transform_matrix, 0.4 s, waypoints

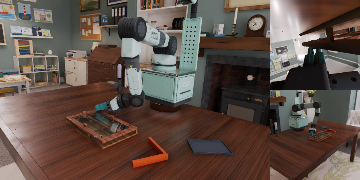R 400 -148 52, 48 -81 -34, 86 50 0, 6. Camera 949 649 395, -70 -67 -25, -70 71 3
matrix: -0.166 0.864 0.475 0.400 0.294 0.503 -0.812 -0.148 -0.941 0.005 -0.338 0.052; gripper: 0.006

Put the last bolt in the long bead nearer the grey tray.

matrix: -0.166 0.864 0.475 0.400 0.294 0.504 -0.812 -0.148 -0.941 0.005 -0.338 0.051; gripper: 0.021
